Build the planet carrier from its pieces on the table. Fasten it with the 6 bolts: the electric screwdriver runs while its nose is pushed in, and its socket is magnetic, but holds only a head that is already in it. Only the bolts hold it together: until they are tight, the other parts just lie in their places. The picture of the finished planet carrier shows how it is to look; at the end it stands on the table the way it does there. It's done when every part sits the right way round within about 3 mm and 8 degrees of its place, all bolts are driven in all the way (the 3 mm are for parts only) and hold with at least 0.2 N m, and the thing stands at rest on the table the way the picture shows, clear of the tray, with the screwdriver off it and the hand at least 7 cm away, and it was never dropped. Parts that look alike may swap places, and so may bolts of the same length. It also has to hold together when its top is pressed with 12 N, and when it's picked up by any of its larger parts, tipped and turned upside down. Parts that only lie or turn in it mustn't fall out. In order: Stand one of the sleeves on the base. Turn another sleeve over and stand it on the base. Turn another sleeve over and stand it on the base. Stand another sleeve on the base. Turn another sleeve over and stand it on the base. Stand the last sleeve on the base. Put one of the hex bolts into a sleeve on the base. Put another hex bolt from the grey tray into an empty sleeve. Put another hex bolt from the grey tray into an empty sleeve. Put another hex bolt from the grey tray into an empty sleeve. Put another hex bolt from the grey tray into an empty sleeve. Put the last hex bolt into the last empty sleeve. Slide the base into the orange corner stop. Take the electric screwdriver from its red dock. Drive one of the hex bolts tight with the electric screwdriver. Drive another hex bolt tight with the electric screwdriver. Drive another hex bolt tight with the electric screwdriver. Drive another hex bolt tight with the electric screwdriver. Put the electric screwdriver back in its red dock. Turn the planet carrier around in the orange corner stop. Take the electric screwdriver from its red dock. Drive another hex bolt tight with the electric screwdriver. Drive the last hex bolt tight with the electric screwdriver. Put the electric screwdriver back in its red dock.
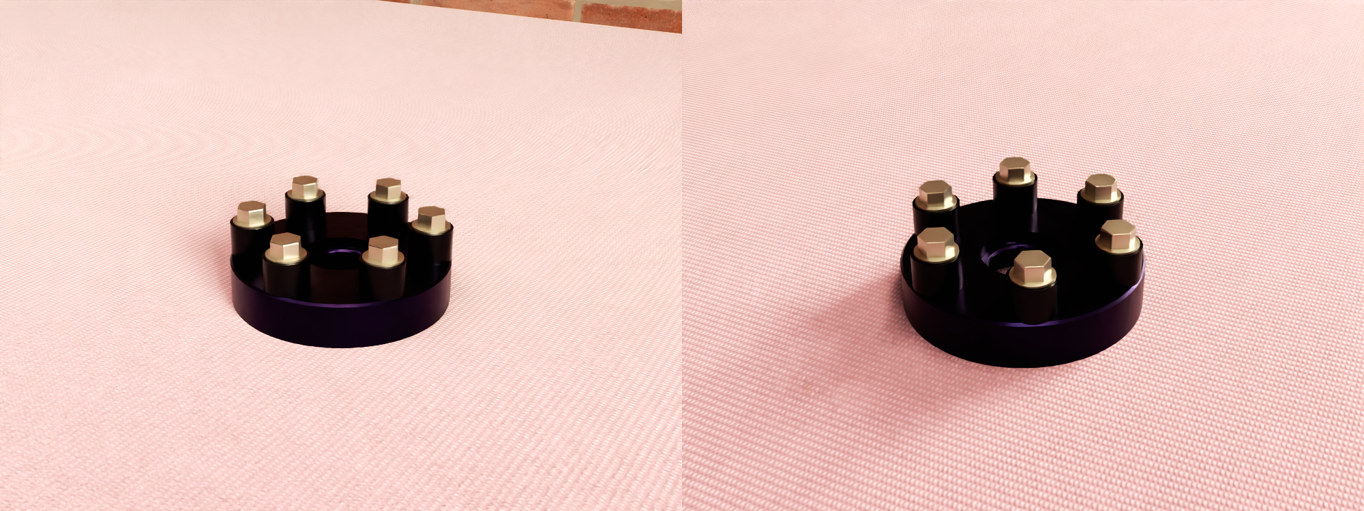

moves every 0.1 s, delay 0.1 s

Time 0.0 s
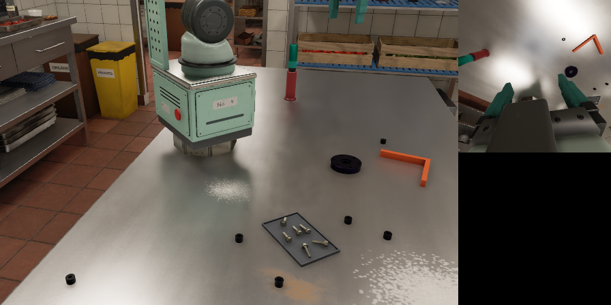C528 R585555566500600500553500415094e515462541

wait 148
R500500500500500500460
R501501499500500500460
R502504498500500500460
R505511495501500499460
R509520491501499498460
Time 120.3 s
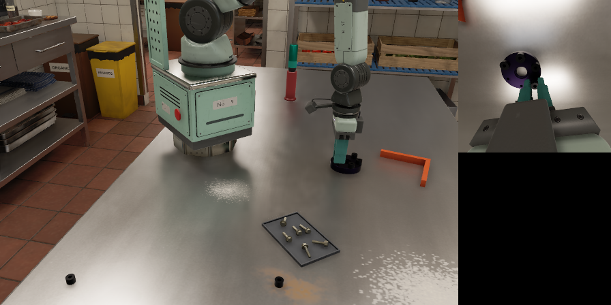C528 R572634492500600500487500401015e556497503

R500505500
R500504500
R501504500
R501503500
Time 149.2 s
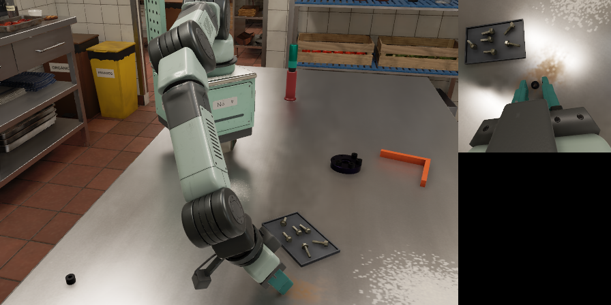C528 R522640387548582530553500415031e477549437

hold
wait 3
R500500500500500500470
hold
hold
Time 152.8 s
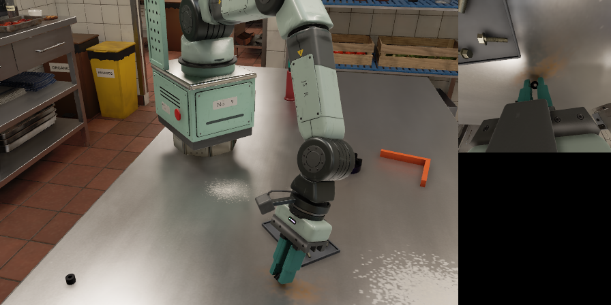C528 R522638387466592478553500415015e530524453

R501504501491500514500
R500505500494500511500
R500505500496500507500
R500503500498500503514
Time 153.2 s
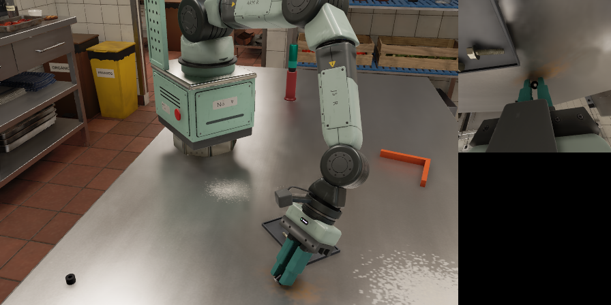C528 R522639387452582470553500415015e541531459

R500502501499500501511
R500501500500500500500
hold
hold
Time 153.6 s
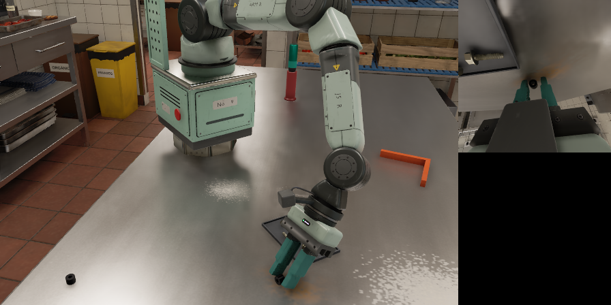C528 R522640387451582469553499415026e542532460

hold
R500500500
R500499500
R500497500
R500494500501500498500
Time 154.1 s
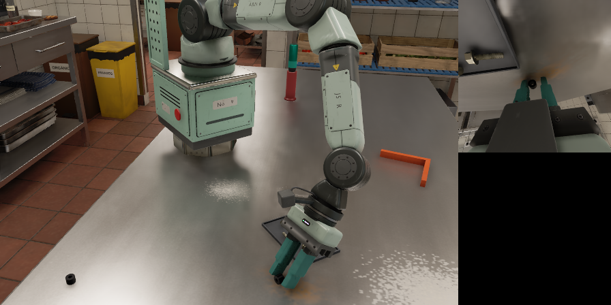C528 R522640387451582469553500415026e542532460

R499494500503500495500
R499497500506500491500
R500499500508500488500
R500500501509500486500
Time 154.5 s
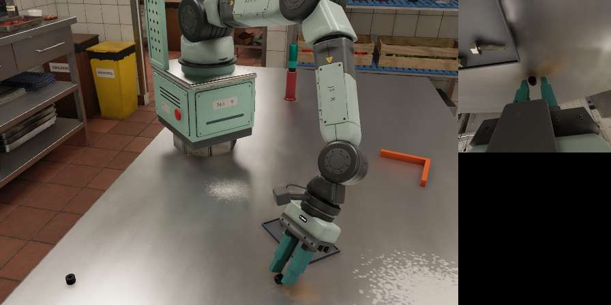C528 R522638387457586473553500415026e537527457

R500500500510500484500
R500499499510500483500
R500499500510500483500
R500500500510500483500
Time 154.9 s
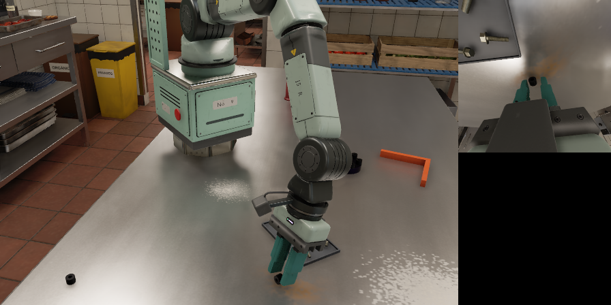C528 R522638387480597487553500415026e515520447

R500500499510500483500
R500501500511500484500
R499500500511500483500
R500500500510500483500
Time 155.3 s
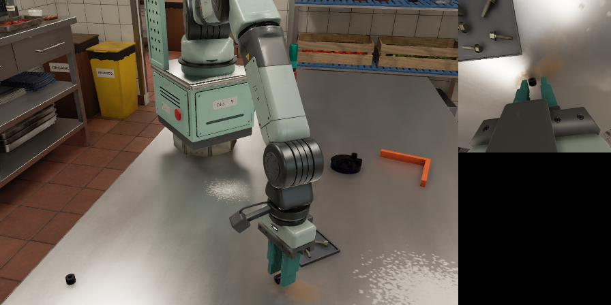C528 R522638387500600500553500415026e501522442

R500500500510500483500
R500500500510500483500
R499500500510500483500
R500501500510500484500
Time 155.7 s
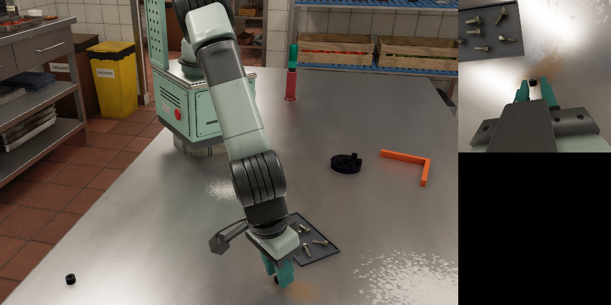C528 R522637387525596515553500415026e485530438

R500501500510500485500
R500500500508500487500
R499500500506500490500
R501500500504500494500
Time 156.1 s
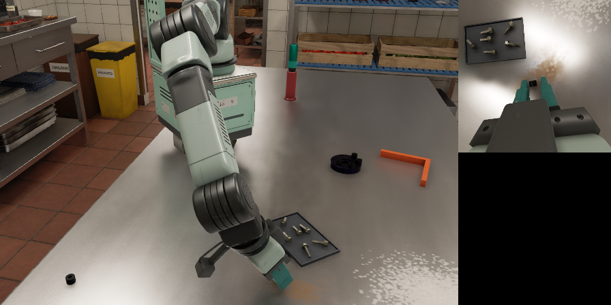C528 R522637387546584528553500415026e477545437

hold
hold
hold
hold
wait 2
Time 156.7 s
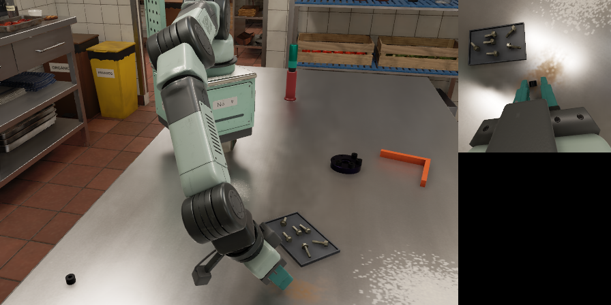C528 R522638387548582530553500415026e477547437

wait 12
R500501501
R499503503
R499505503
R499504502
R500504502
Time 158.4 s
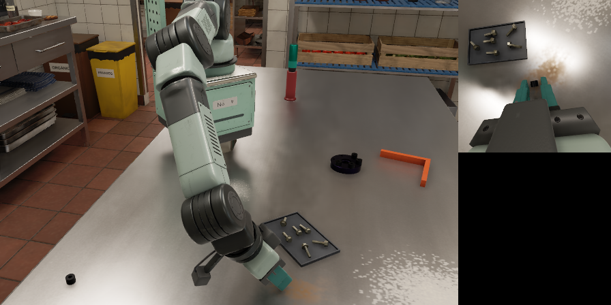C528 R522639388548582530553500415026e476547437

R500503501
R500503500
R500503500
R500500500
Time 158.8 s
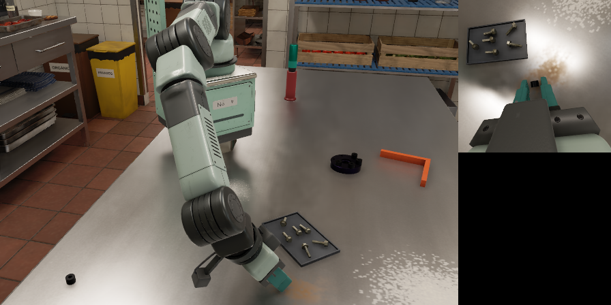C528 R522640388549582530553500415026e476548437

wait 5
R500500500500500500474
hold
hold
hold
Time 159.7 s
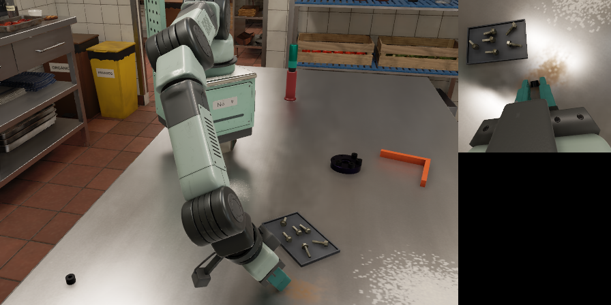C528 R521640388548582530553500415016e476548437

hold
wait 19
R500495500
R500489500
R500479500
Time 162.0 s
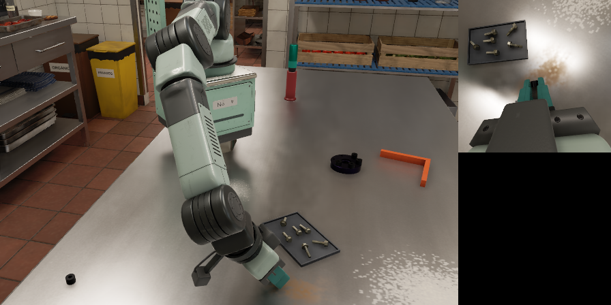C528 R521639388548582530553500415015e476547437

R501471500
R503475506499501501500
R507486514498503504500
R512495525496505507500
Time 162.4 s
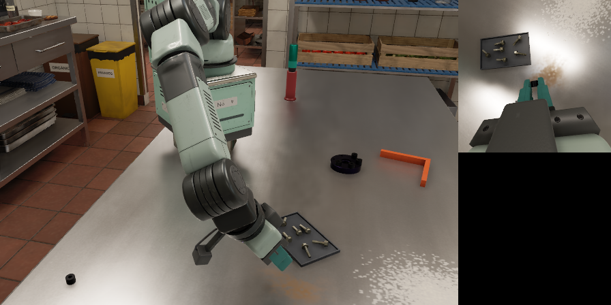C528 R522629390548583529552500415015e474537438

R517498535495507510500
R520498542494508512500
R523497547494509513500
R523498549494509514500
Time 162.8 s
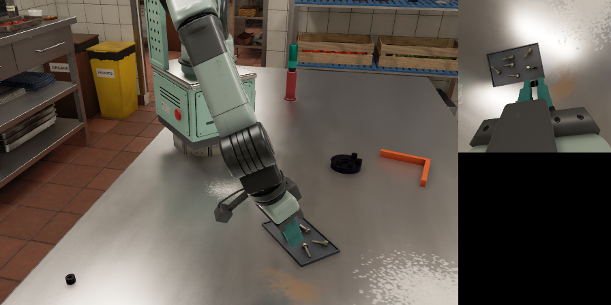C528 R531628407536592515541500409015e481512443

R523498550495509515500
R523497550495509515500
R522496549496509515500
R522497548496509514500
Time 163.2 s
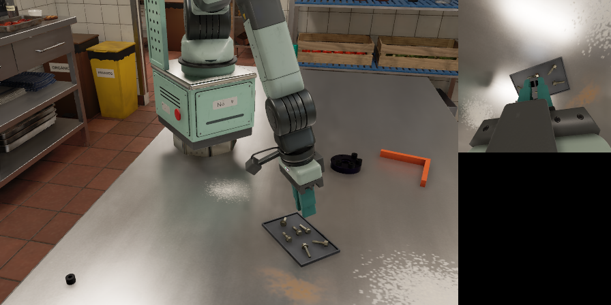C528 R540627426519598506530500405015e499500451

R523497548496510515500
R523498548497510515500
R524498547498509515500
R524499549499509516500
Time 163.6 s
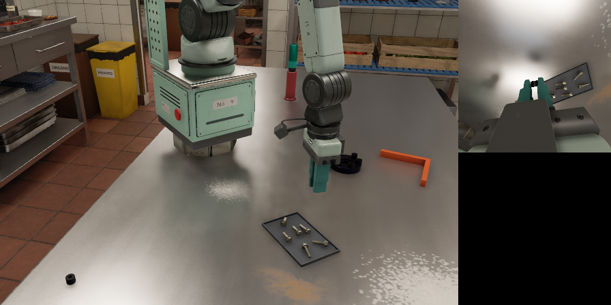C528 R550626448496600499514500401015e535492476

R524499549499509516500
R524498549499509516500
R524497549499509515500
R524497549500509515500
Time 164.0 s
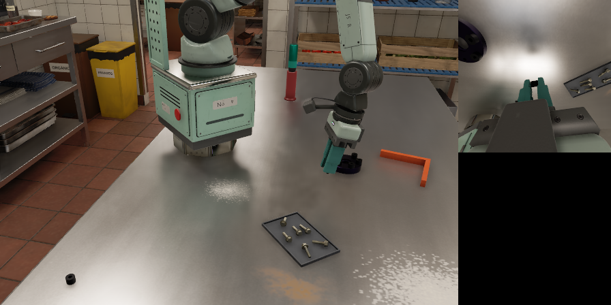C528 R560625469474597499501500400015e555496501

R523498548501510515500
R523498549502510516500
R524498550502509516500
R522499546502509514500
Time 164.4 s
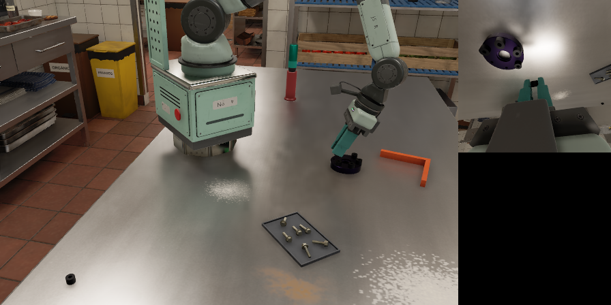C528 R570624489453588506487500401015e564504517

R521501544502509513500
R516507534503507510500
R511514524502504507500
R506519512501503504500
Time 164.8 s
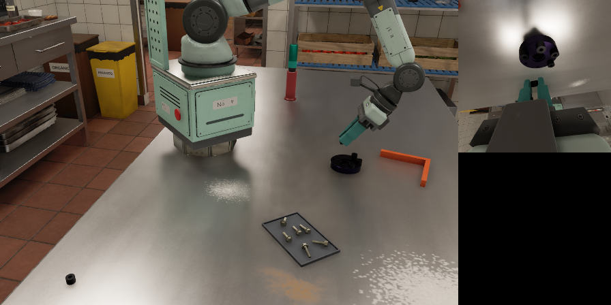C528 R577626504441580513477500403015e569515522

R503520505e507521502
R501516501
R500510501
R500505499
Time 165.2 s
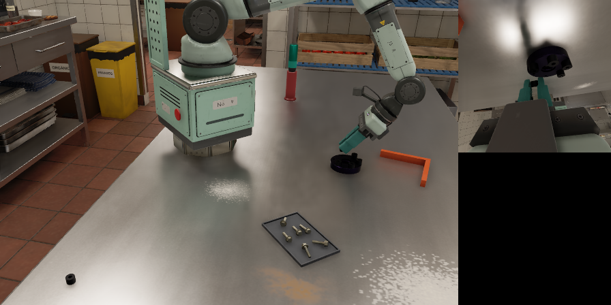C528 R578633505440579514476500403015e571521523

hold
hold
hold
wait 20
R500502501
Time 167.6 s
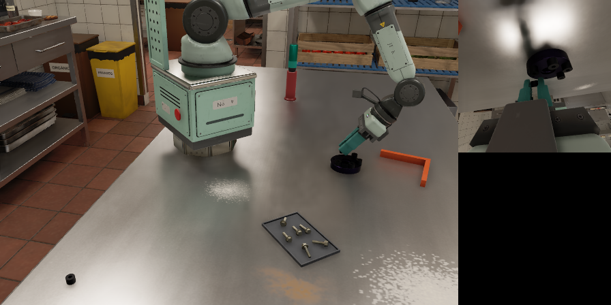C528 R578633505440579514476500403015e571521523

R500505501
R500505500
R500504500
R500503500
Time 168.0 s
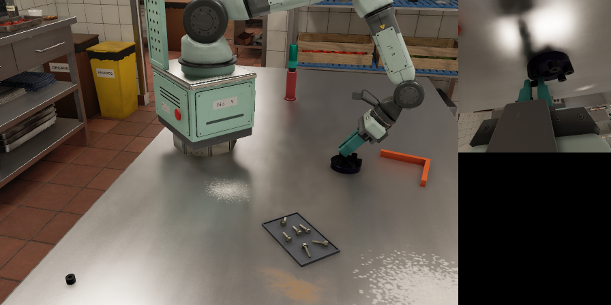C528 R578635505440579514476500403015e572523523

R500503500
R500503500
R500500500
hold
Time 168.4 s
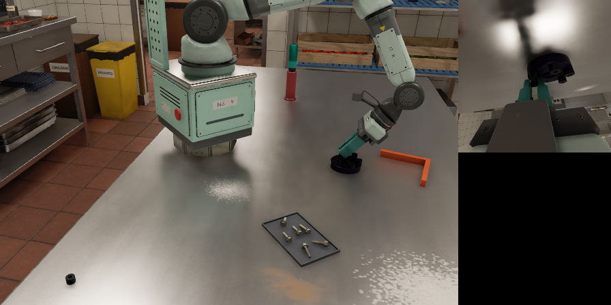C528 R578635505440579514476500403015e572523522

hold
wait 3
R499500500500500500514
R499500500500500500509
R500500500
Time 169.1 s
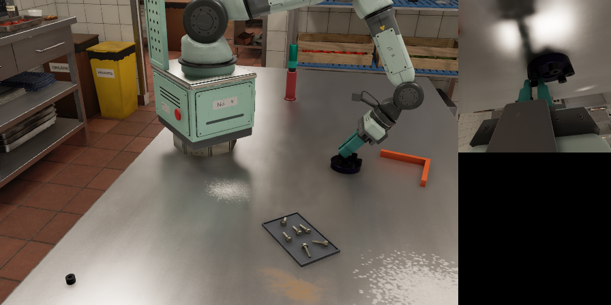C528 R577635505441579514476499403018e572523523

hold
hold
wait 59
R500497500
R500491500
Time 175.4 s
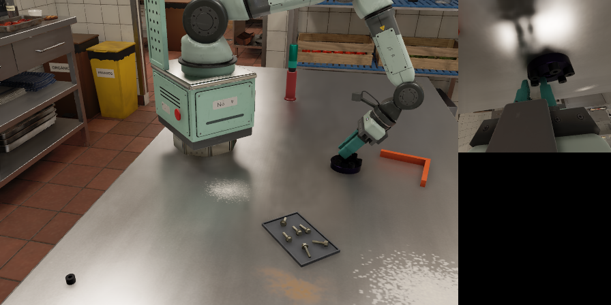C528 R577635505440579514476500403024e572523523

R500483500
R500474499
R496473497500502500500
R489483492500505499500
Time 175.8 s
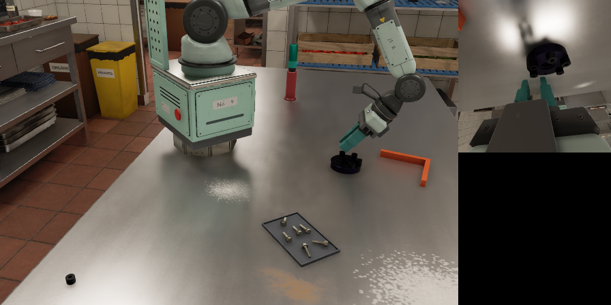C528 R577629505441579514476500403024e570518523

R481494485499508497506
R471498477498513495500
R464499473498516494500
R459500469497518494500
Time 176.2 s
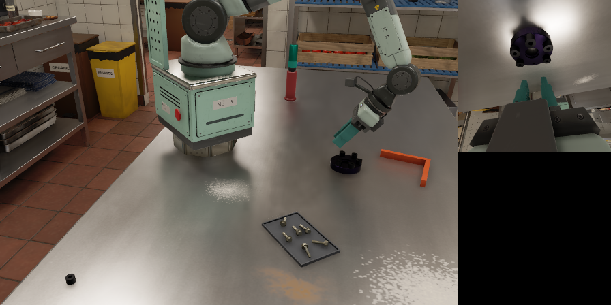C528 R570624499446582520465499406030e566509518

R459500469497518494500
R458500468496518494500
R457500468495518494500
R457500468495519494500
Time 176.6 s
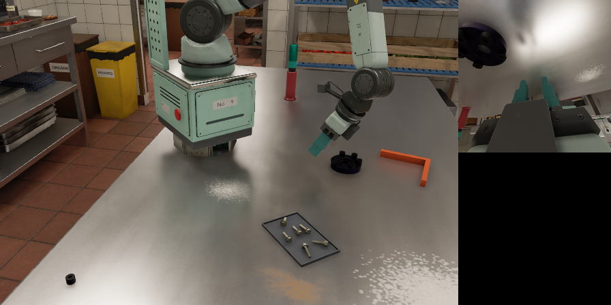C528 R553624486460587529442500419030e559501504

R459500468495519495500
R457500467494519496500
R457500467494518496500
R459500468494518496500e471494467
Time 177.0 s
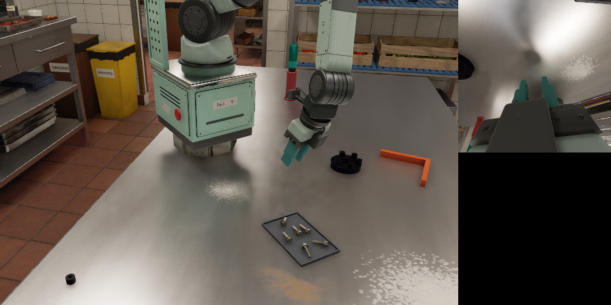C528 R534624472475592530421500438030e548496488

R459500468494519496500
R459500469493518497500
R458500468493518497500
R459500468493518498500
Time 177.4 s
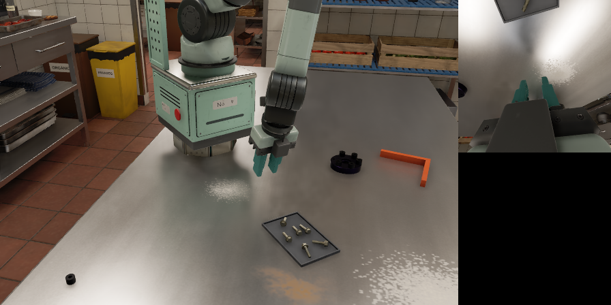C528 R515625457490596526407500464030e531493471

R459500467493519498500
R458500467492519499500
R458499468492518500500
R459499468493518500500
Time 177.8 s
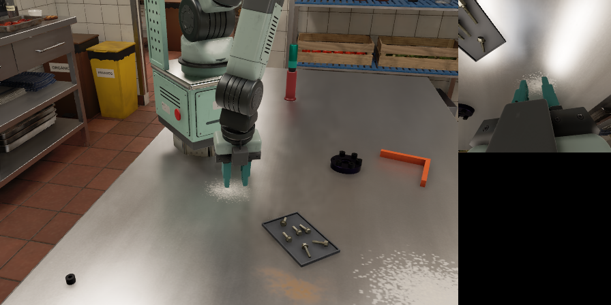C528 R499625445498598519401500488030e519493463

R458500467493519500500
R457500468492519501500
R457500468492518501500
R457500468493518502500
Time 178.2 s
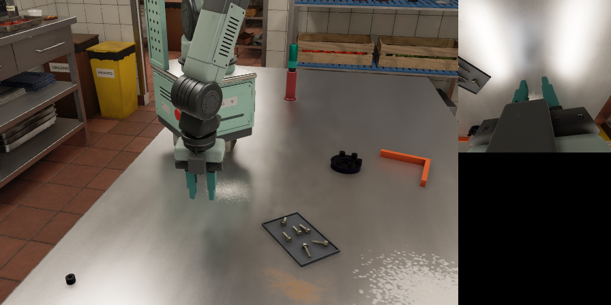C528 R482624432501600508401500515030e506494457

R458500468493519502500
R460500468493519503500e486512489
R459500468493518503500
R459500467493518504500
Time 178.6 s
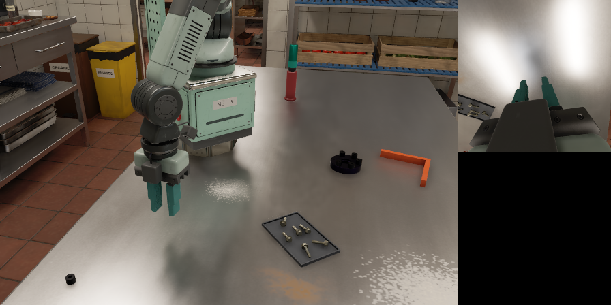C528 R464624418499600498409500541030e497498452

R456500467493519505500
R459501468494518505500
R457501468494518505500
R459501469494518505500
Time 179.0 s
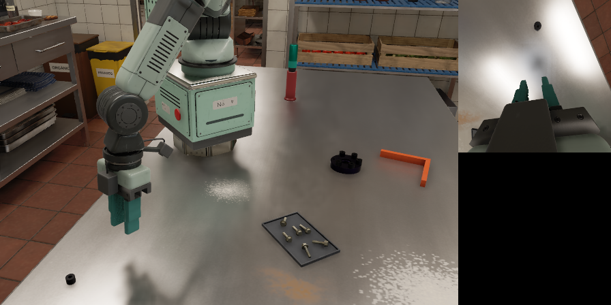C528 R446624404491599490423499564030e493506447

R460502470495518505500
R465505473496516505500
R474510479497512504500
R484517487497507503500
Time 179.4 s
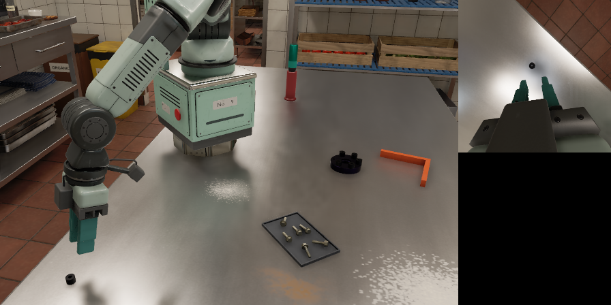C528 R430626392482597487442500581030e489518441

R492520494498504502500
R497515498
R499508499
hold
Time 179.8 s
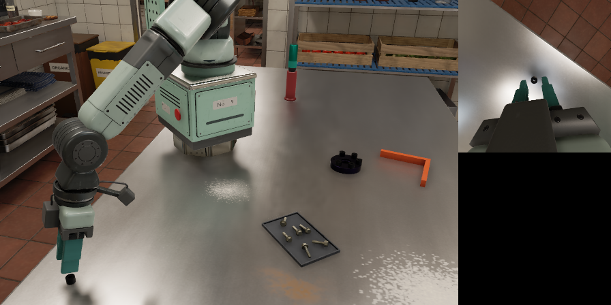C528 R425632388478597486448500586030e487526439

hold
R501500500
hold
hold
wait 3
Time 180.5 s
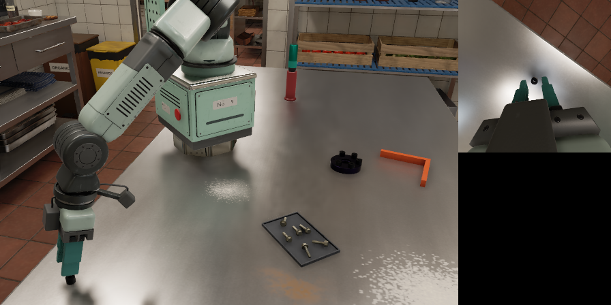C528 R425633388478597486448500585030e487527439

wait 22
R500501500501500499500
R500504500502500497500
R500507500503500494500
R500510500505500491500
R500512499507500490500
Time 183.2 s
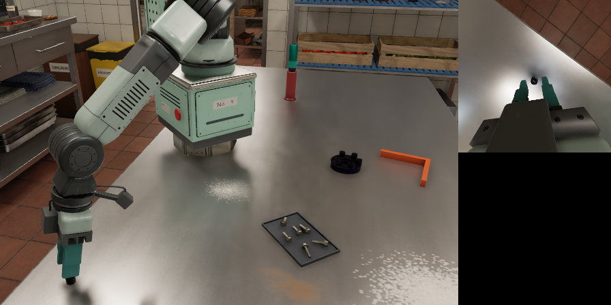C528 R425635388484598490448500585030e483530438

R500513500507500490500
R500511500505500491500
R500507500503500493500
R501504500502500496500
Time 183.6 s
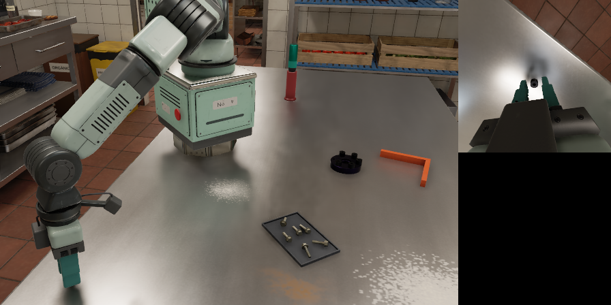C528 R425640388497600498448500585030e475537438

R500502500501500498500
hold
R500500500
R501500499500500500470
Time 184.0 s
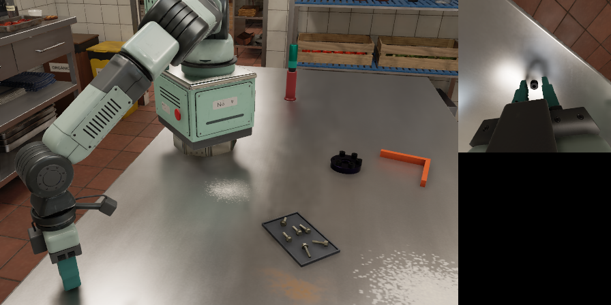C528 R425641388500600500448500585030e473538438

hold
R500500500
hold
hold
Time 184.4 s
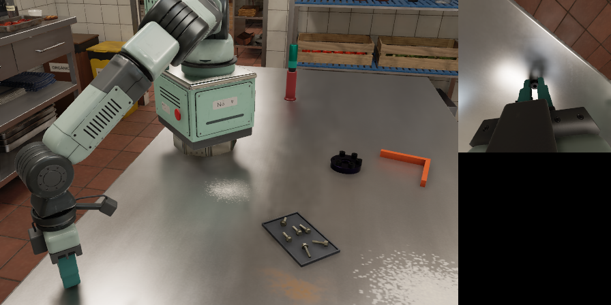C528 R426641388500600500448500585015e473538438

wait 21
R500496500
R500490500e504495500
R500481500
R501472501
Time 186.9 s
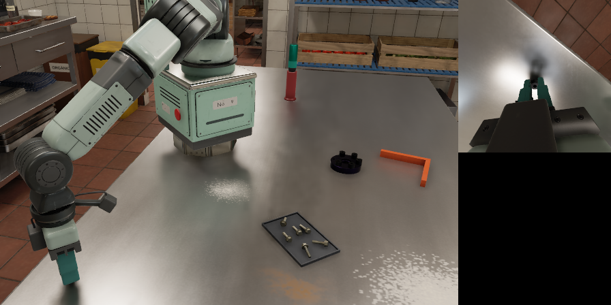C528 R426637388500600500448500585015e475535438

R505473504500499500500
R513485510
R523494517501497500500
R533497525500496500500
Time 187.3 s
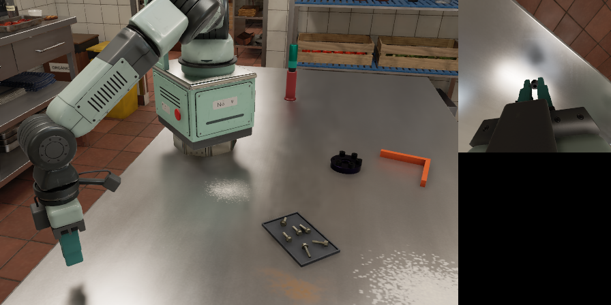C528 R429630391500600500447500585015e478528439

R541498530500495500500
R544498533501495500500e534472511
R546498534501495500500
R544498535501495500500
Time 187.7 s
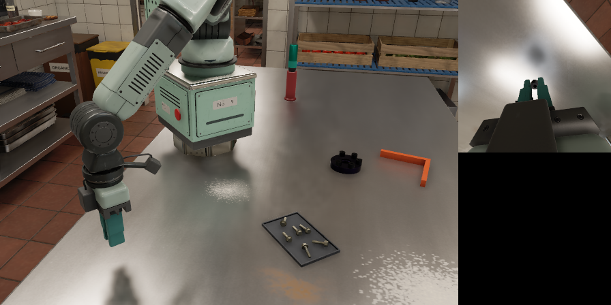C528 R446629404500600500441500581015e491516442

R545498535500495500500
R544499533500495500500
R547499531501495499500
R548499529501495499500e527483517
